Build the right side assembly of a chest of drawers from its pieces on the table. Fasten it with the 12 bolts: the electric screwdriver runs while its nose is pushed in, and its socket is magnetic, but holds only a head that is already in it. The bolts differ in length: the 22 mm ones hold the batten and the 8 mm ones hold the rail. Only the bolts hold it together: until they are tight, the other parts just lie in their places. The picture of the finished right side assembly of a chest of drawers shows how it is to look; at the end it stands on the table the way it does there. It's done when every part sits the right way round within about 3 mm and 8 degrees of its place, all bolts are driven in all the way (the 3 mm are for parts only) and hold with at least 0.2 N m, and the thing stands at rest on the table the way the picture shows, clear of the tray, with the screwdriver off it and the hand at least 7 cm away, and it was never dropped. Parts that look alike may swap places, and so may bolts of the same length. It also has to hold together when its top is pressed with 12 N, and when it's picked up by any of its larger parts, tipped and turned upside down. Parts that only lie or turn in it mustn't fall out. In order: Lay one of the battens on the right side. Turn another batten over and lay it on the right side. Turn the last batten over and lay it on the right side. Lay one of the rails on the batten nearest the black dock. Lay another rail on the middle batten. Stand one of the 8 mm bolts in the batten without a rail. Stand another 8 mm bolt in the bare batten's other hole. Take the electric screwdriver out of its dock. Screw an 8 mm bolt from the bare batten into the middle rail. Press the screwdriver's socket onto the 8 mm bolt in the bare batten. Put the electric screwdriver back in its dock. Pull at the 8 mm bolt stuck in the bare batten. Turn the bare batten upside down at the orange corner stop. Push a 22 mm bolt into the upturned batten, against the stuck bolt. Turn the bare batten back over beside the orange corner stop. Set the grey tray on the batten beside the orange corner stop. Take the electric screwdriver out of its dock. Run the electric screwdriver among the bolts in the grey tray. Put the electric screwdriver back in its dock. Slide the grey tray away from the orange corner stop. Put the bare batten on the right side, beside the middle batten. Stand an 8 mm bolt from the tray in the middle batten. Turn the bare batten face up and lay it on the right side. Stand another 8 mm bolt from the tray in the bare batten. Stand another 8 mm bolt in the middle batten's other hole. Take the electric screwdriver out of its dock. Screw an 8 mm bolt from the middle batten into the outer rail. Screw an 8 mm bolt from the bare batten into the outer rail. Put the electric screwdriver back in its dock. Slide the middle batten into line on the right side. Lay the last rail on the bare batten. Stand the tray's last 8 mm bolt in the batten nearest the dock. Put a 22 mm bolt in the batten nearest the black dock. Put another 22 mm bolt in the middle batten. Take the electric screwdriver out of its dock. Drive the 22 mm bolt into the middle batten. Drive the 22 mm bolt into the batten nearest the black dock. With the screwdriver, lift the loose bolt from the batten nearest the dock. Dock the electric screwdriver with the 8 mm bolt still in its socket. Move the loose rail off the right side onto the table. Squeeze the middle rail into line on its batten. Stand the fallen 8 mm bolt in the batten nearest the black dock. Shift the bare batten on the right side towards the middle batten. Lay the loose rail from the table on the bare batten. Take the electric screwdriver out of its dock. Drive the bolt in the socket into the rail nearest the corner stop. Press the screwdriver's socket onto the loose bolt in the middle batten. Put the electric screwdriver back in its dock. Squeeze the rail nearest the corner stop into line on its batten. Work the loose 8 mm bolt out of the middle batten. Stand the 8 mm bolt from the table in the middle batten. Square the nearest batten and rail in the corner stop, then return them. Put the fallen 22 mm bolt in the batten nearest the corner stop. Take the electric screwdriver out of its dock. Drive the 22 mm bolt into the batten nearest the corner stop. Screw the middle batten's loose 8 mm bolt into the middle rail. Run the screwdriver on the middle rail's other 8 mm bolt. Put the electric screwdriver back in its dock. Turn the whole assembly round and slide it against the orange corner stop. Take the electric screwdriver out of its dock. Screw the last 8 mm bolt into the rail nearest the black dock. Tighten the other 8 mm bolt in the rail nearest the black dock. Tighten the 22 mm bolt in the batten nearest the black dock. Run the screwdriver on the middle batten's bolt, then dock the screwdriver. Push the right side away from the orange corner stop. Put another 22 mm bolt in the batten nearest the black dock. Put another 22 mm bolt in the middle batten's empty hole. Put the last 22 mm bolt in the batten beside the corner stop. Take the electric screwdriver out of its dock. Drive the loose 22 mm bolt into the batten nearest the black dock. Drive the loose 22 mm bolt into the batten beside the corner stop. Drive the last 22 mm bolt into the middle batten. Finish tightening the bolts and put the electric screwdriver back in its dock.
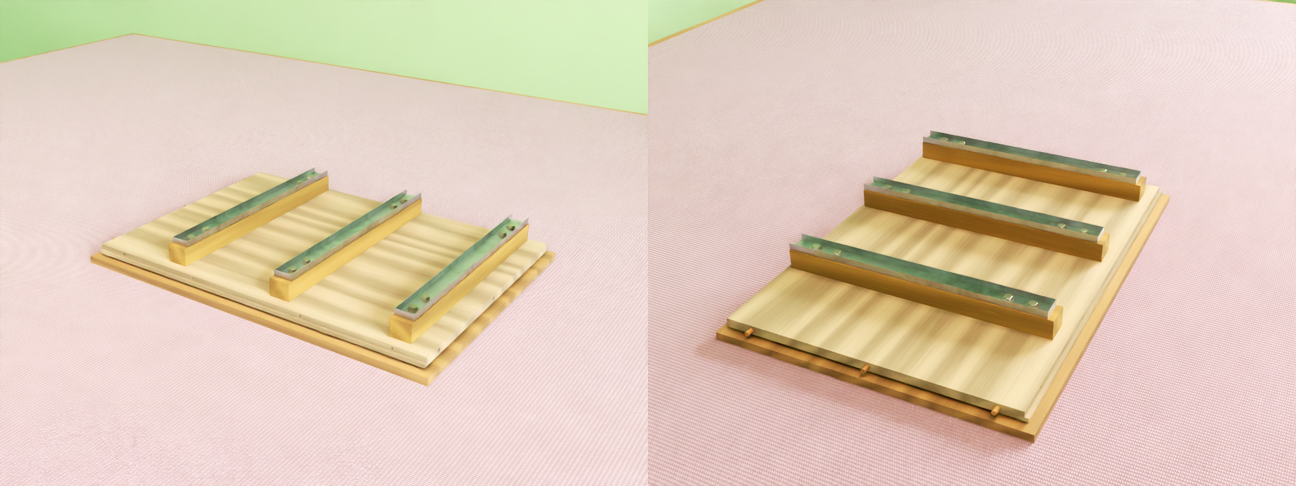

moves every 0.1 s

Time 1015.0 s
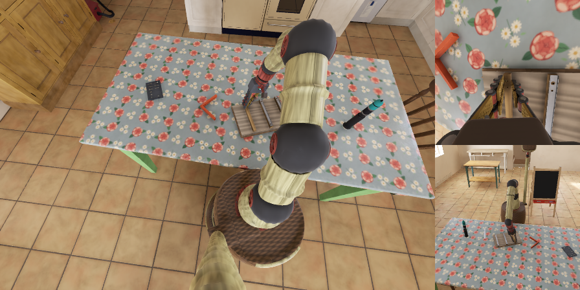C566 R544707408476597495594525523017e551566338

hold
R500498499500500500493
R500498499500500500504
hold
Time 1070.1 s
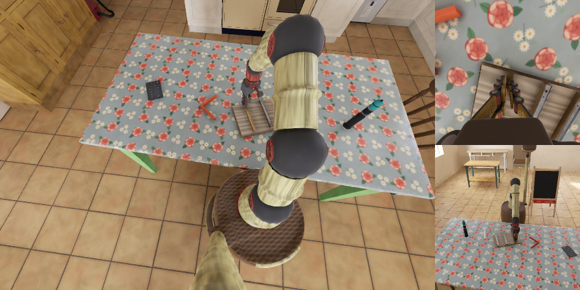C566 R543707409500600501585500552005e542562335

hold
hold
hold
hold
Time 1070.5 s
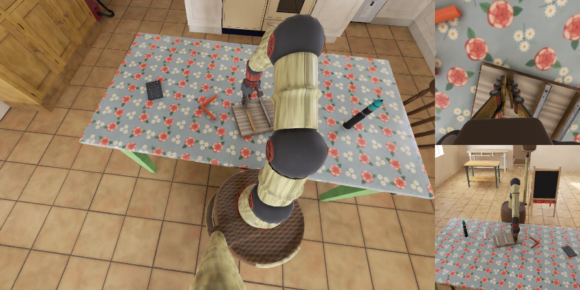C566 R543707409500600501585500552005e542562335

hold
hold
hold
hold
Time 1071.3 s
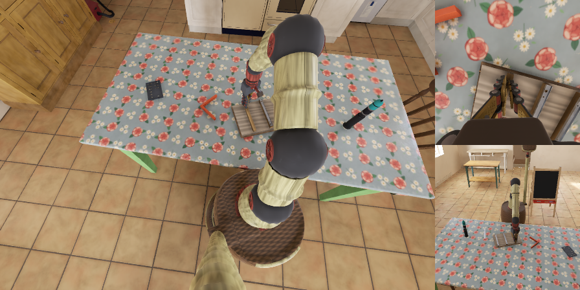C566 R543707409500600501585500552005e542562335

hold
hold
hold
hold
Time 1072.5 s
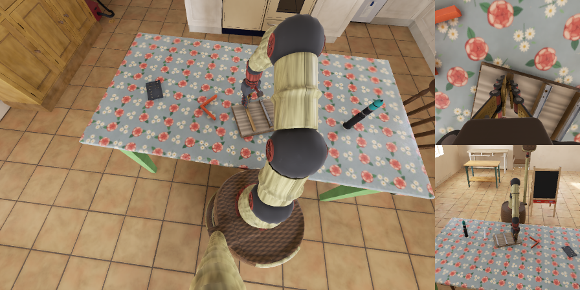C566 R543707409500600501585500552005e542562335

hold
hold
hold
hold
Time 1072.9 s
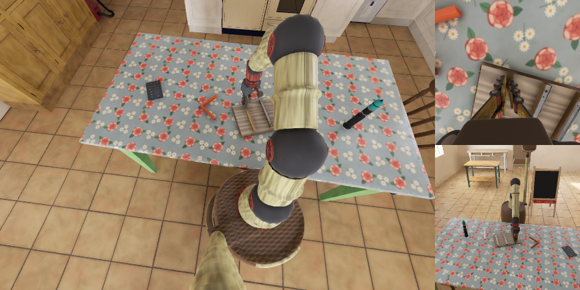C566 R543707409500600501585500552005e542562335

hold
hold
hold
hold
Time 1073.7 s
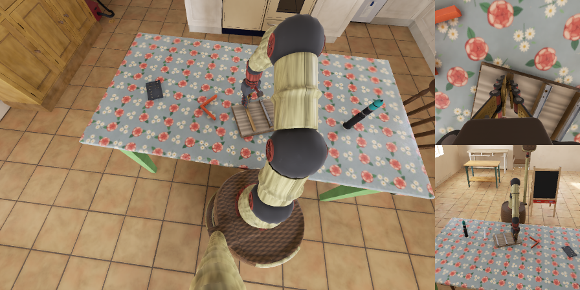C566 R543707409500600501585500552005e542562335

hold
hold
hold
hold
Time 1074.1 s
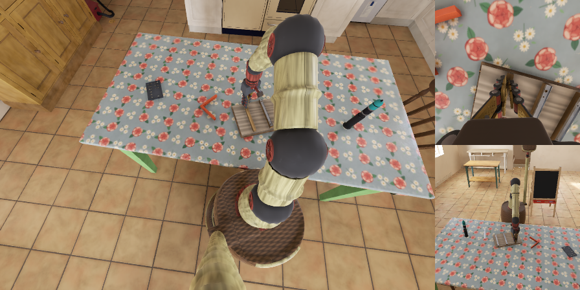C566 R543707409500600501585500552005e542562335

hold
hold
hold
hold
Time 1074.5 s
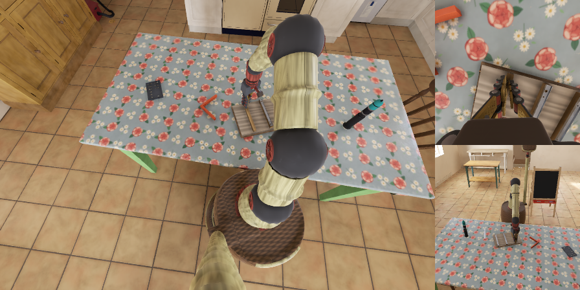C566 R543707409500600501585500552005e542562335

hold
R499499499500500499514
R499499499500500499503
hold
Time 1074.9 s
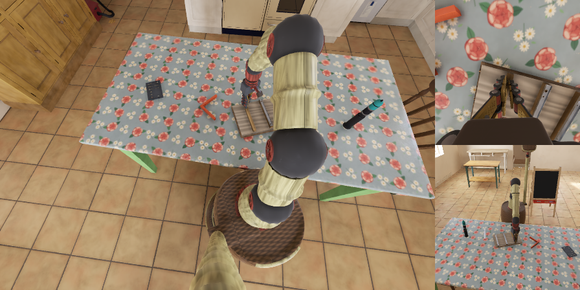C566 R542707409501600501585499552005e542562335

hold
hold
R500500499
hold
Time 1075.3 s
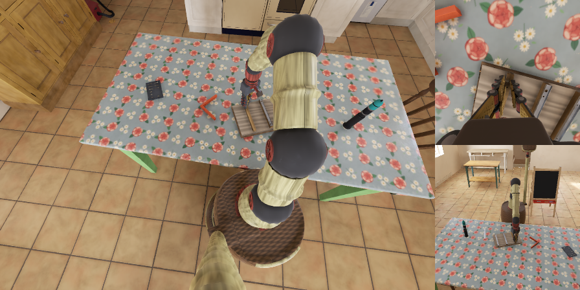C566 R542706409501600501585499552008e542562335

hold
hold
hold
hold
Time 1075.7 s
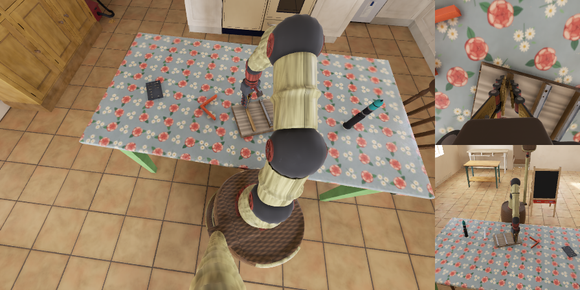C566 R542706409501600501585499552008e542562335

hold
hold
hold
hold
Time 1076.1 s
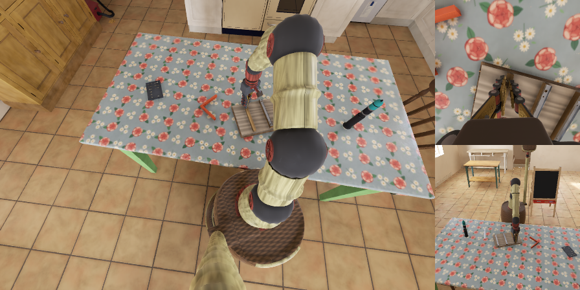C566 R542706409501600501585499552008e542562335

hold
hold
R500499499501501501500
R500499499501502501500
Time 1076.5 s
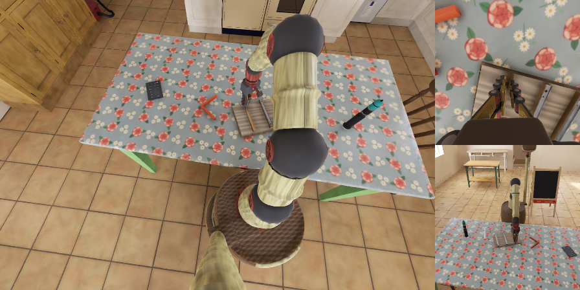C566 R542706409500600501585499552008e542562335

R500499499500503500500
R500499499500505500500
R499499499500507500500
R499499499501509500500
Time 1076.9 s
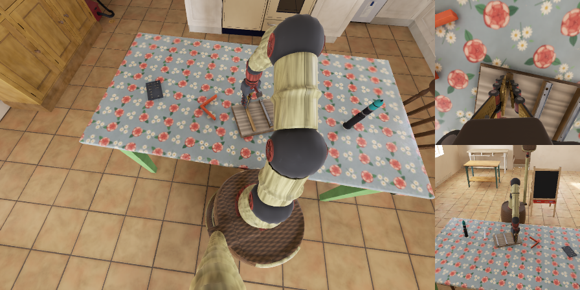C566 R542706409500600501589500546008e542562335

R499499499501510500500
R499499498500509500500
R499499498500508500500
R500499498500507500500
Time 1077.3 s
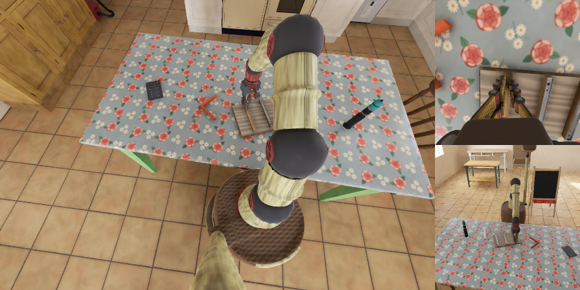C566 R542706408500600501594499534008e542561335

R500499498500505500500
R499499499500503500500
R499499499
hold
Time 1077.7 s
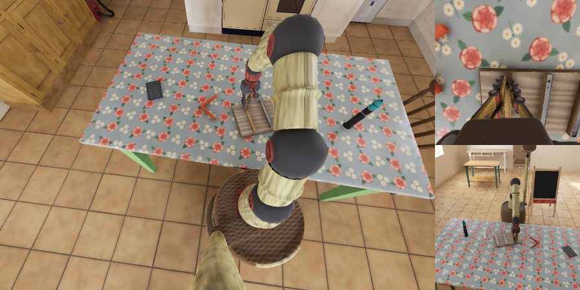C566 R542706408500600501596499529008e542561335

hold
hold
hold
hold
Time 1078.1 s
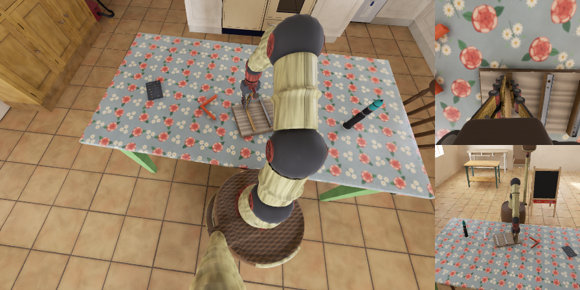C566 R542706408500600501596499529008e542561335

hold
hold
hold
hold
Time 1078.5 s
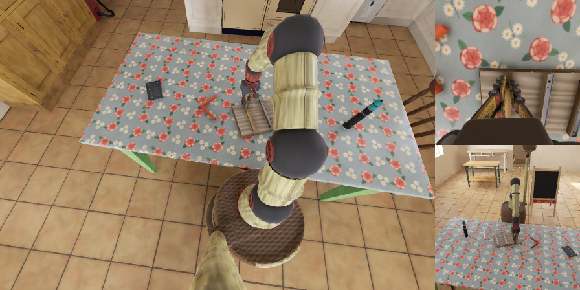C566 R542706408500600501596499529008e542561335

hold
hold
hold
hold
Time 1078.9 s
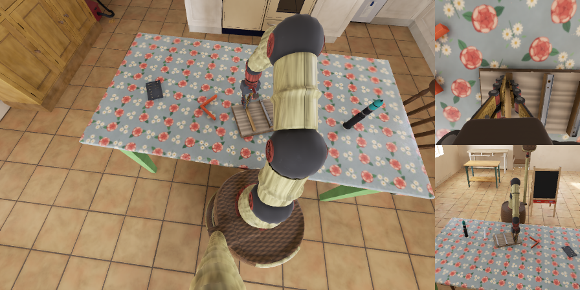C566 R542706408500600501596499529008e542561335

hold
hold
hold
hold
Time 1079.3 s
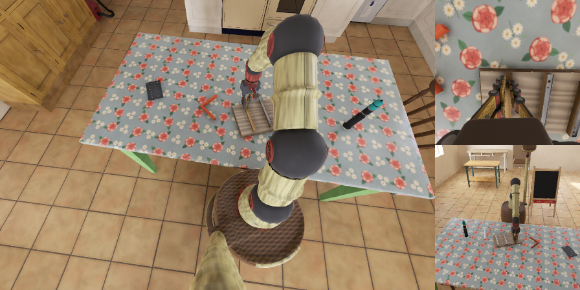C566 R542706408500600501596499529008e542561335

hold
hold
hold
hold
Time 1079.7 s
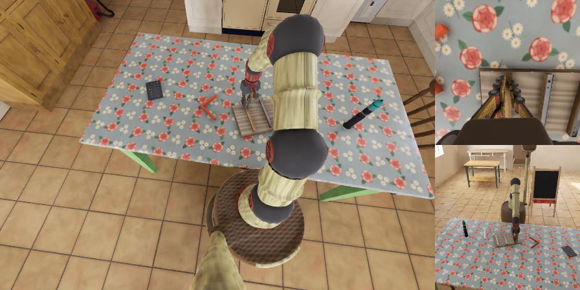C566 R542706408500600501596499529008e542561335

hold
hold
hold
hold
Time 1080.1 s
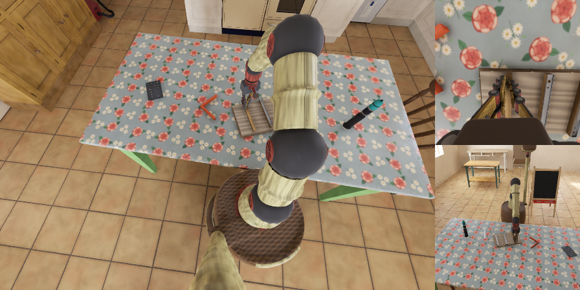C566 R542706408500600501596499529008e542561335

hold
hold
hold
hold
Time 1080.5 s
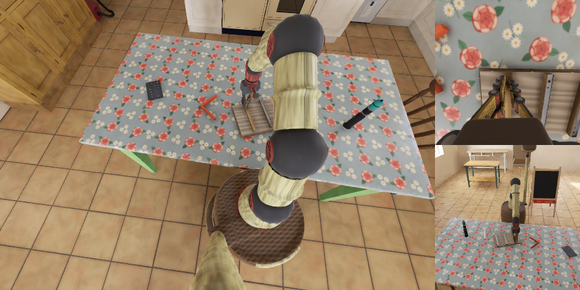C566 R542706408500600501596499529008e542561335

hold
hold
hold
hold
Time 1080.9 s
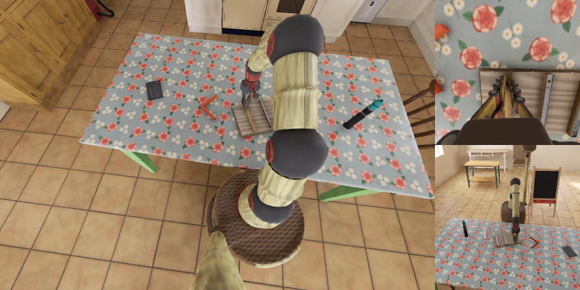C566 R542706408500600501596499529008e542561335

hold
hold
hold
hold
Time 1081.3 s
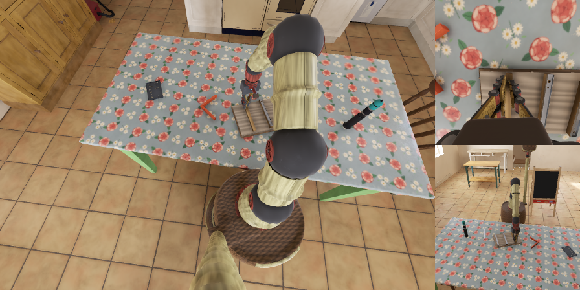C566 R542706408500600501596499529008e542561335

hold
hold
hold
hold
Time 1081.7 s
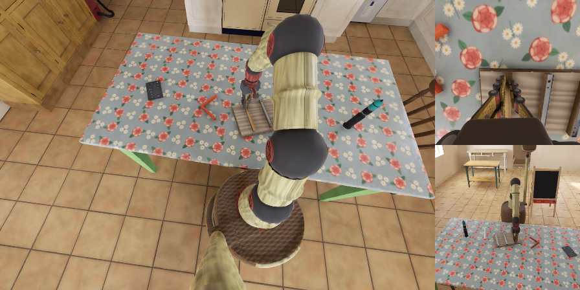C566 R542706408500600501596499529008e542561335

hold
hold
hold
hold
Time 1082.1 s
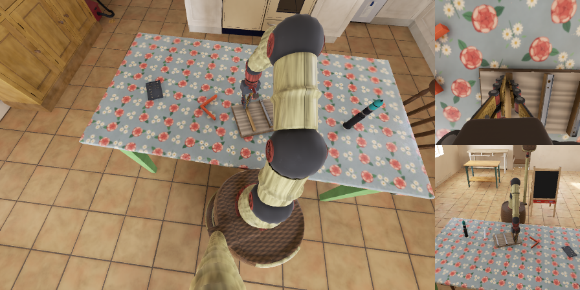C566 R542706408500600501596499529008e542561335

hold
hold
hold
hold
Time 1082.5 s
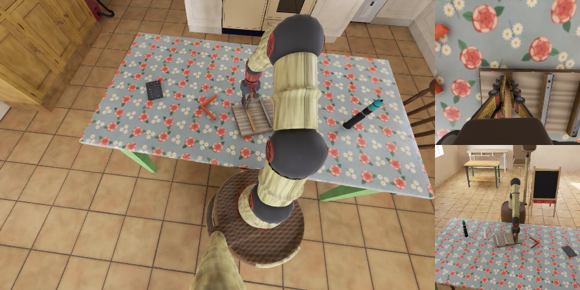C566 R542706408500600501596499529008e542561335

hold
hold
hold
hold
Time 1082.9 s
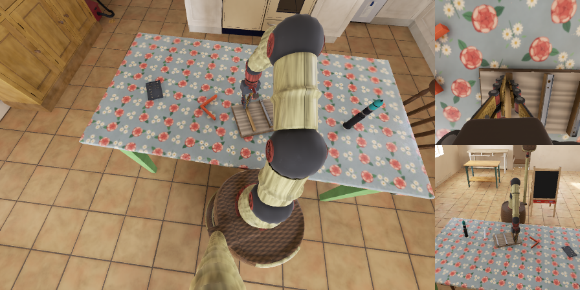C566 R542706408500600501596499529008e542561335

hold
hold
hold
hold
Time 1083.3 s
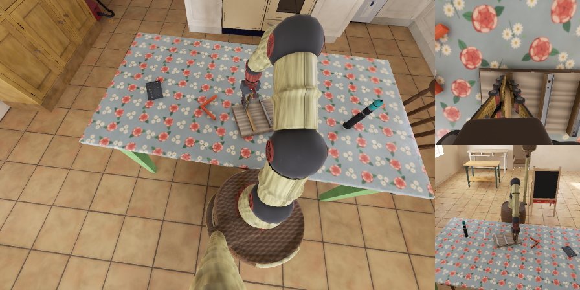C566 R542706408500600501596499529008e542561335

R500499499500500500497
hold
hold
hold
